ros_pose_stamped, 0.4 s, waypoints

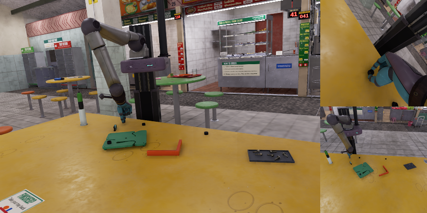R 242 -90 22, 0 0 -100, -100 0 0, 7, tips 15 30 124, 16 61 126, 7 44 67, -10 42 59, -21 41 54. Base. Camera 1673 361 421, -96 -15 -22, -13 99 -8
pose: {position: {x: 0.2418, y: -0.0897, z: 0.0215}, orientation: {x: -0.707, y: 0.707, z: -0.001, w: 0.000}}
gripper: {position: 0.0069}
thumb: {thumb_x: 0.0152, thumb_y: 0.0305, thumb_z: 0.1240}
index: {index_x: 0.0156, index_y: 0.0611, index_z: 0.1262}
middle: {middle_x: 0.0065, middle_y: 0.0437, middle_z: 0.0670}
ring: {ring_x: -0.0100, ring_y: 0.0416, ring_z: 0.0595}
little: {little_x: -0.0213, little_y: 0.0408, little_z: 0.0540}
base: {forward: 0.0000, left: 0.0000, turn_left: 0.000}

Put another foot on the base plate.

pose: {position: {x: 0.2418, y: -0.0897, z: 0.0295}, orientation: {x: -0.707, y: 0.707, z: -0.002, w: 0.002}}
gripper: {position: 0.0000}
thumb: {thumb_x: 0.0152, thumb_y: 0.0363, thumb_z: 0.1232}
index: {index_x: 0.0165, index_y: 0.0563, index_z: 0.1239}
middle: {middle_x: 0.0065, middle_y: 0.0436, middle_z: 0.0668}
ring: {ring_x: -0.0101, ring_y: 0.0411, ring_z: 0.0598}
little: {little_x: -0.0204, little_y: 0.0399, little_z: 0.0553}
